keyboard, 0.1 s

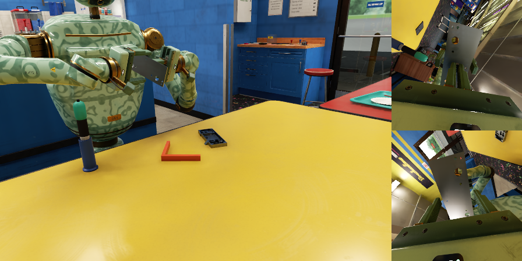R -162 101 849, 55 6 83, -31 94 14, 77. L -151 101 866, -55 -5 -83, 30 -94 -14, 6. Base. Camera 411, -1 35 94, 100 3 0

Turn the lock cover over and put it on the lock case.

R> a2 r1 s3
